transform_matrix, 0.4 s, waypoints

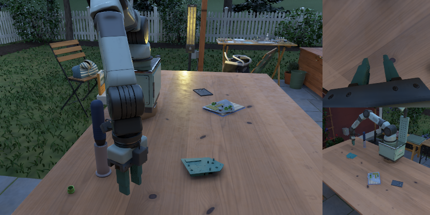R 116 -594 819, 1 1 -100, 44 90 1, 36. Camera 261 -1102 1241, -12 92 -38, 99 13 0
matrix: -0.897 0.442 0.007 0.116 0.442 0.897 0.006 -0.594 -0.004 0.008 -1.000 0.819; gripper: 0.036

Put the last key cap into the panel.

matrix: -0.838 0.545 0.010 0.031 0.545 0.838 0.005 -0.602 -0.006 0.009 -1.000 0.819
